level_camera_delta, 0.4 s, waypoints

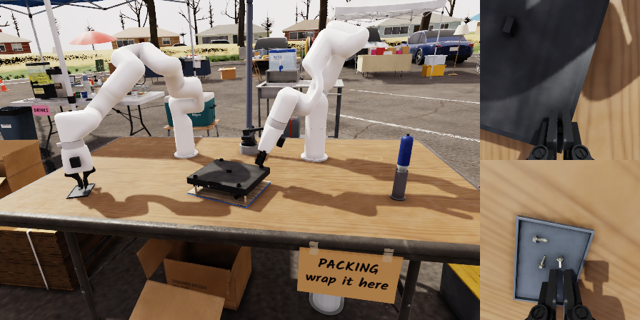R -657 483 1072, 1 100 -2, 93 0 37, 7. L 63 419 1084, -38 92 10, 18 -4 98, 6. Camera 524, -2 36 93, 100 5 0

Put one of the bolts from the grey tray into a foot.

R500500500500500500501 L500500500500500500515
